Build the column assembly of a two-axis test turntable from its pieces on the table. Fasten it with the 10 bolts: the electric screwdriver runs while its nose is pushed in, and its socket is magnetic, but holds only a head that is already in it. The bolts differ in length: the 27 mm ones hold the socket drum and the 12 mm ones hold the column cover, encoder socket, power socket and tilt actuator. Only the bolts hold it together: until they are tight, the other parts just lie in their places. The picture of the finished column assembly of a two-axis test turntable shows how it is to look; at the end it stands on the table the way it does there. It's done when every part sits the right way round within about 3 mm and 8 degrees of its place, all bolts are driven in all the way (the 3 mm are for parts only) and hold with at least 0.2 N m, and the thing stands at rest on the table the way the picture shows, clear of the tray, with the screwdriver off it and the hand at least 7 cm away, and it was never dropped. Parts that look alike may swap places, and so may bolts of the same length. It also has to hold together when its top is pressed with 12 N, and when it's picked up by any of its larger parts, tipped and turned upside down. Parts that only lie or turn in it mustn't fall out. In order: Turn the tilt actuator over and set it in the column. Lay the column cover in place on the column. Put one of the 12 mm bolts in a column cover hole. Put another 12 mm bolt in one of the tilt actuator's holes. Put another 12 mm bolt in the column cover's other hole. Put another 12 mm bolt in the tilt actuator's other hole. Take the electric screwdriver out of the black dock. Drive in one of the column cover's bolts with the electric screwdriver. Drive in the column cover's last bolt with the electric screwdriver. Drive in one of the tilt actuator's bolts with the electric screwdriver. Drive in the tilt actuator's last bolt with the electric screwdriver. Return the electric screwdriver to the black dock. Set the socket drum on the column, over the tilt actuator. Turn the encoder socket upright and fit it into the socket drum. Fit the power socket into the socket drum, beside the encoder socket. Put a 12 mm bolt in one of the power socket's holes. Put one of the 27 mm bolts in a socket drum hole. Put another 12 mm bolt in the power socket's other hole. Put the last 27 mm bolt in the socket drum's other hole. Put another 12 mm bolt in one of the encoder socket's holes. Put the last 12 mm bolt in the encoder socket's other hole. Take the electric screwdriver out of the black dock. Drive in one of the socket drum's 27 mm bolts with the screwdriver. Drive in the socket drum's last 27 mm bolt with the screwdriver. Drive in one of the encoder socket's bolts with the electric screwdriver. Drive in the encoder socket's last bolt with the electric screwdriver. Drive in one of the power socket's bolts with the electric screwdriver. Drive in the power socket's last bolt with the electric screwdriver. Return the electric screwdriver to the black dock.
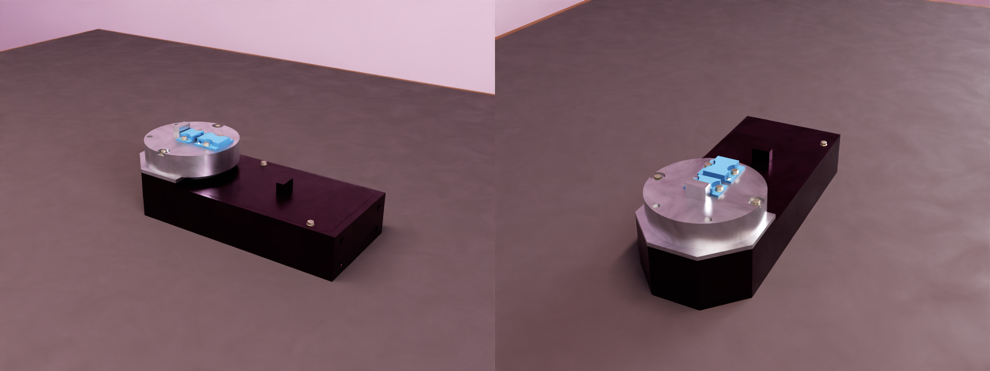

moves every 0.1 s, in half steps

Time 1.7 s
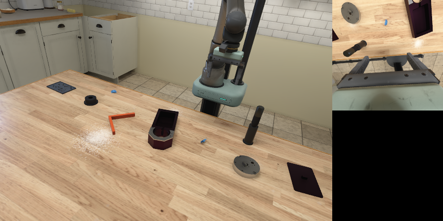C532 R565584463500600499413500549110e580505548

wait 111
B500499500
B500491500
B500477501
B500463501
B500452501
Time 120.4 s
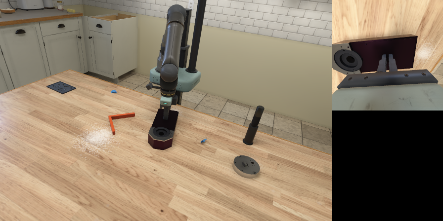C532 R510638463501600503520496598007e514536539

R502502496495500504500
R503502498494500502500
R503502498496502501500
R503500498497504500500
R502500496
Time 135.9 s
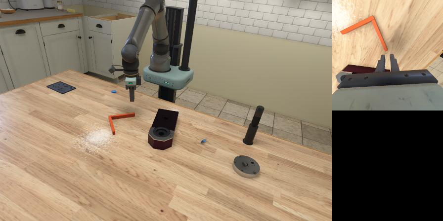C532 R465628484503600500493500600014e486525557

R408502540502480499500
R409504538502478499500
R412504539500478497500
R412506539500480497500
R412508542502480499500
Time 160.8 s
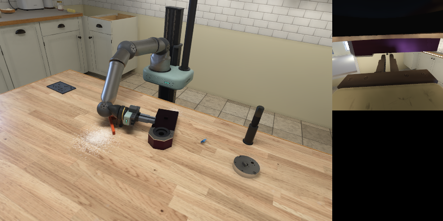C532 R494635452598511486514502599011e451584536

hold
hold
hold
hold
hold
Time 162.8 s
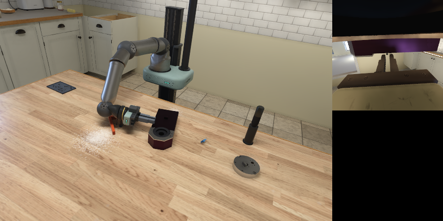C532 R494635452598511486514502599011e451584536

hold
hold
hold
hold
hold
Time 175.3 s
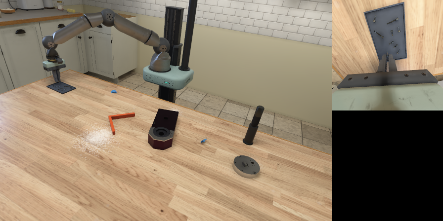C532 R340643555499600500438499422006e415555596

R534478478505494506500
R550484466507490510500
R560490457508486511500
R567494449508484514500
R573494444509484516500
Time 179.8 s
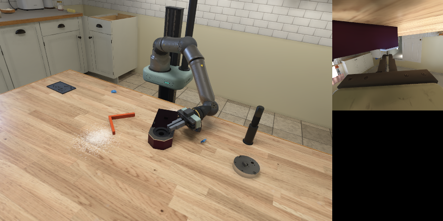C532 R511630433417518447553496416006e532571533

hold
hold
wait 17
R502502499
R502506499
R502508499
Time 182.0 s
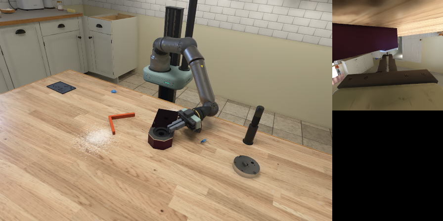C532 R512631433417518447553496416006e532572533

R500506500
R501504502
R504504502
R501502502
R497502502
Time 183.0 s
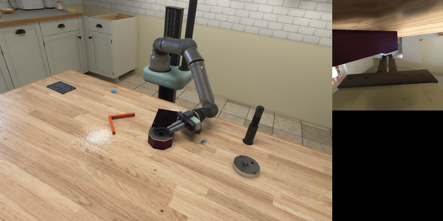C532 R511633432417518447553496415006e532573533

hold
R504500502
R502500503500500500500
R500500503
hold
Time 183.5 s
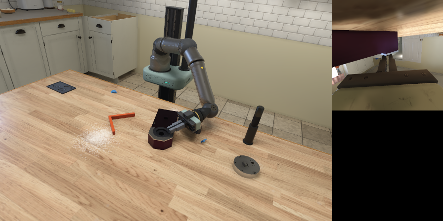C532 R512633433417518447553496415006e532573533

R499500498
hold
R500502497
R502500499
R502500499
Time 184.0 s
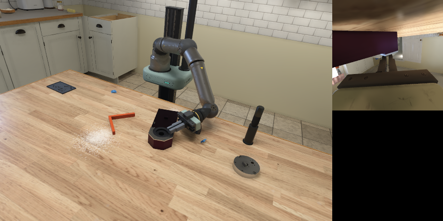C532 R512633432417518447553496415006e532574533

R502502499
hold
hold
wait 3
R503500500500500500514
R503500500500500500505
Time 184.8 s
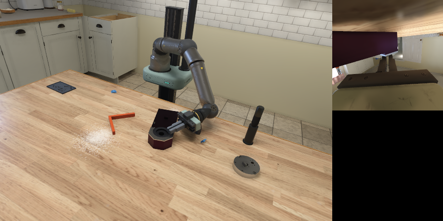C532 R512633432417518447553496415018e532574533

hold
hold
hold
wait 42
R500498500
R500494500
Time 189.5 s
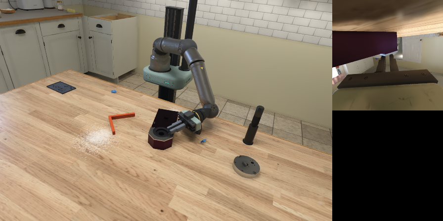C532 R512633432417518447553496415011e532574533

R500488500
R500482500
R498476501
R497472502e490476503
R487472507502504499504
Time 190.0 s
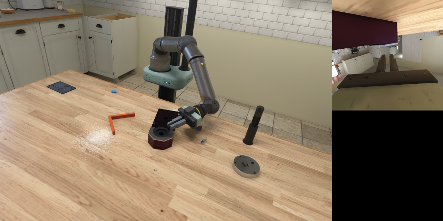C532 R511627433417518448553496415012e531570534

R472478516504508495500
R457488529504512492500
R439494542506516488500
R425502549507520485500
R418506554505524484500
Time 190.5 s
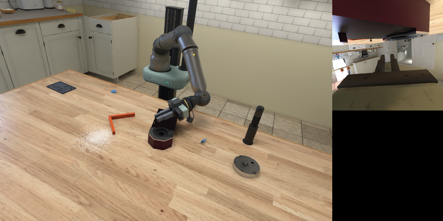C532 R495625443413529461539496408015e524558535

R418508557505524484500
R415508559505524484500
R415508559505524484500
R417510555504524482500e441468511
R418508554503524480500
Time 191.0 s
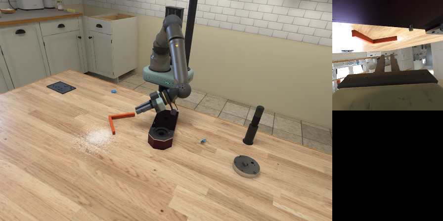C532 R471627459412545483516495401015e509547538

R418506554503524483500
R421508555503522483500
R421512557502524482500
R422512559499524481500
R425512559500522483500
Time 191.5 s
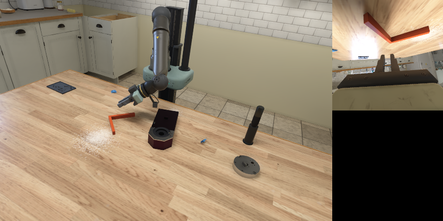C532 R448630475420560502493495400015e495540542

R423512561500524483500
R423510558497524482500
R423510558495522484500
R425510557495522484500
R424510555495524484500
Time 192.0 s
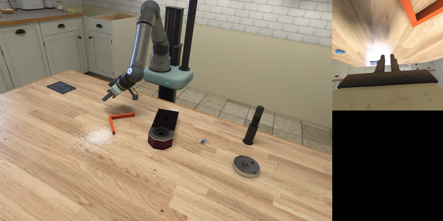C532 R426633492433572517471495405015e480535549

R420510553494524482500
R418508554493522483500
R420506553494522485500e438496530
R421508552494522485500
R421512552491522484500
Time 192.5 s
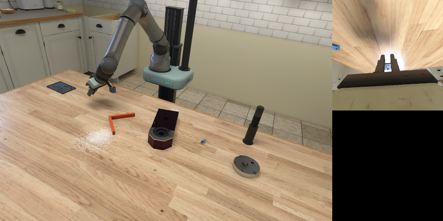C532 R403635507450583524450495414015e464533556

R427512553489522485500
R427512553489522485500
R426510551489522485500
R424508548489522488500
R424506548489524488500
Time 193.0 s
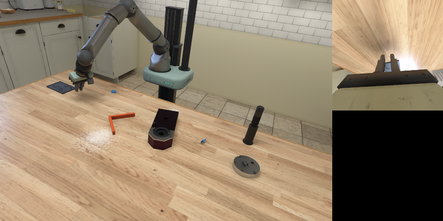C532 R384638520465590525433494426015e449535565

R425504547488522487500
R424504548486522488500
R423506551486522491500
R421508552486522491500
R420506550486522491500
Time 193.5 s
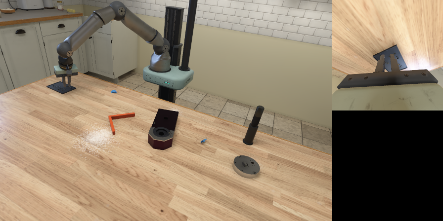C532 R360640536482597518417494445015e433541576

R418506547486522491500
R421504547484522492500
R425506547485522493500
R430510540486520495500
R441516531488516497500
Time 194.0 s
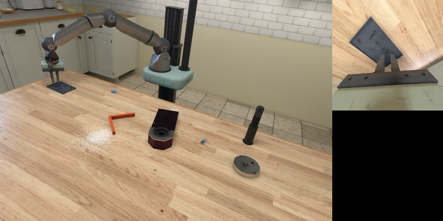C532 R340642549491599507407494464015e420554585

R462518523492510499500
R479518512494506499500
R492514506
R498510504
R500504500
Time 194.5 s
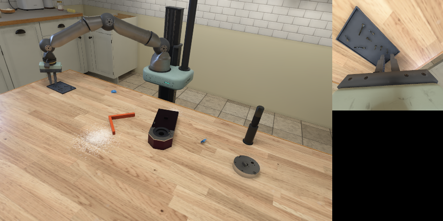C532 R336646551492600504405494468015e416559588

hold
hold
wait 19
R500500500500500500496
R500502500500502500500
R500506500500504500500
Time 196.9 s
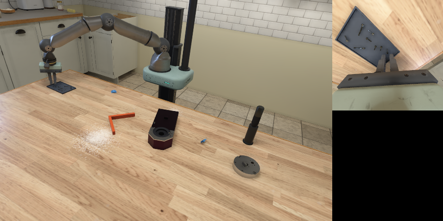C532 R336647551492600504405494469011e416559588

R500508497500504500500
R500508497
R500508500
R501508502
R500506500
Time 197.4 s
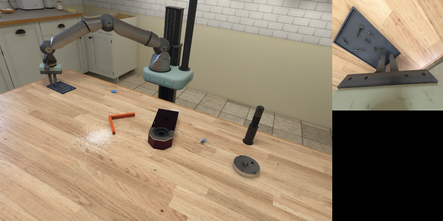C532 R336649551492600504405494470011e415561588

R500504500
R500502500
hold
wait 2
R500500500500502500489
hold
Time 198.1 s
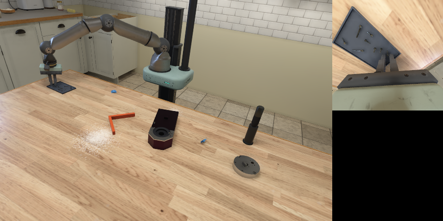C532 R336649551492600504405494471006e415561587

hold
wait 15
R500496500
R502490499
R500484497
R500478497
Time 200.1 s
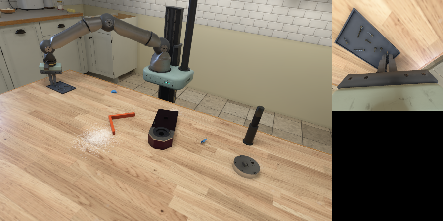C532 R336647551492600504405494471006e416560587

R503474498502498499500
R512474496503496500500
R526478491506494501500
R543482484510492503500
R563488474514488505500
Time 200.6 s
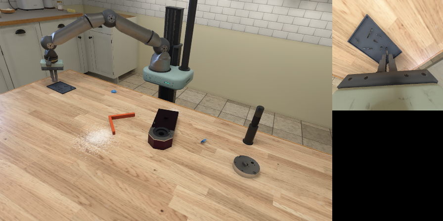C532 R340641549491599507406494467006e420553586

R579490470516484505500
R584490469516482505500
R584492469516482505500
R585494471517482507500e552458472
R586494472519482509500
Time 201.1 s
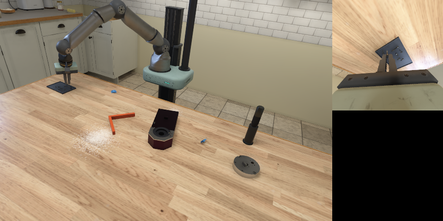C532 R364638540482596521413495450006e435538577

R583494472517482510500
R582496470516482508500
R582496470516480508500
R584498469515480511500
R587498469514482512500
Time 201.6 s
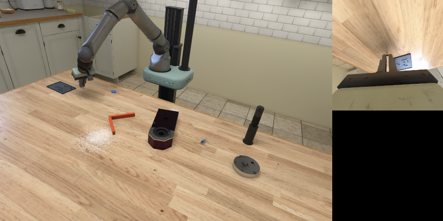C532 R386637532470590530424496436006e451531569

R587498469514482512500
R585496471515482514500
R585494468515482514500
R585494463514480512500
R583494462512480513500
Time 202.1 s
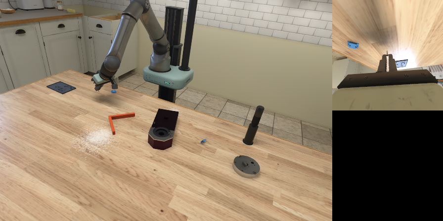C532 R412636521451580535439497421006e467528560

R582494463511482515500
R583494467511482515500
R585494468512482516500
R587494467512480516500
R587494464509480516500
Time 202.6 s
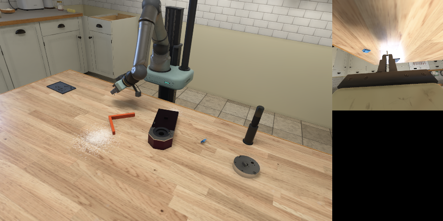C532 R434634512435569532453497412006e483529553

R585492463507482517500e550516476
R583492462507482517500
R585494461507480517500
R587492459507480517500
R585492461506480518500
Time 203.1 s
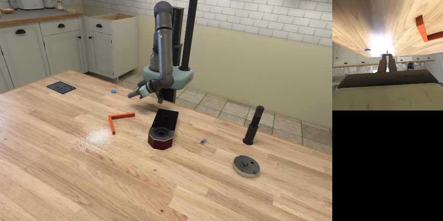C532 R461631500419554522473499404006e498535546

R581490466504480519500
R581488469504480519500
R583488467506480518500
R586488465504480519500
R586492462501480519500
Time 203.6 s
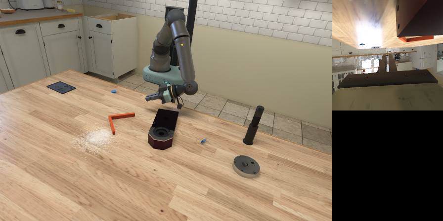C532 R485628490407537507492500400006e515542542

R584494459501480519500
R584494456501480519500
R587492457500480520500
R588494461498480518500
R584498466499482516500e549546496
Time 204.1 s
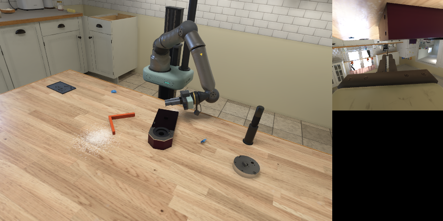C532 R510627479403520489511500401006e532554541

R569502472498484514500
R548506478498488511500
R528512487500492507500
R513518493
R505518496
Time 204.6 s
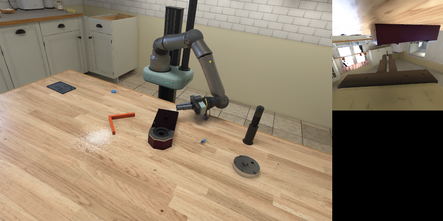C532 R522629474403511480521501402006e540563540

R503516500
R501512502
R502506499
hold
R500500500
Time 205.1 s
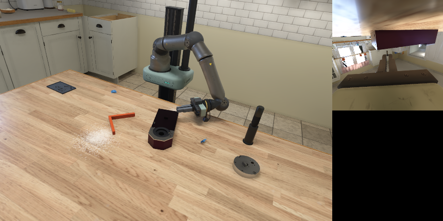C532 R523632474403511479521501402006e541565539

hold
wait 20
R500504500
R497508500
R497508500
R498506501
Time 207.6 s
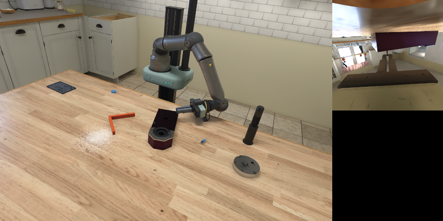C532 R522633474403511479521501402006e541566539

R501504502
R503504500
hold
R500502503
R497502500
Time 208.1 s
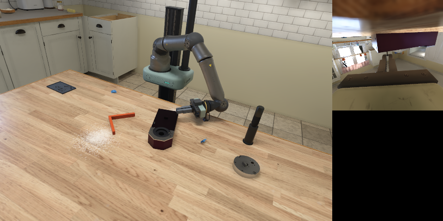C532 R523633474403511479521501402006e541566539

R496504498
R498504497
R500502497
R502500499
R503500500
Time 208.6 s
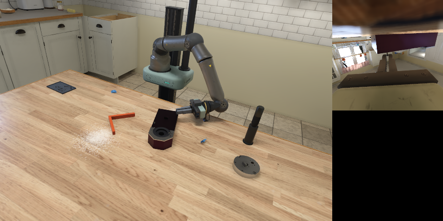C532 R522634474403511480521501402006e541567539

R504500502
R502500503
R500500503
hold
R498500501
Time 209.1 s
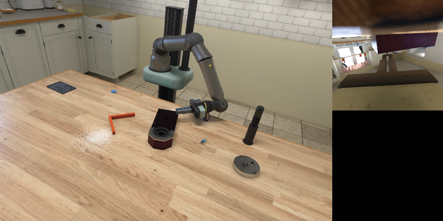C532 R522634474403511479521501402006e541567539

R499500498501500502500
hold
R502502499
hold
R500502500
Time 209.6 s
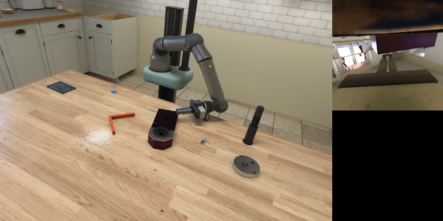C532 R522634474403511479521502402006e541567539

hold
hold
hold
hold
hold
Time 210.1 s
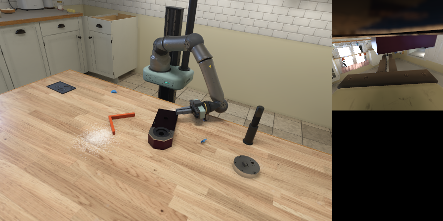C532 R522634474403511479521502402006e541567539

R500500500500500500514
R500500500500500500505
hold
hold
hold
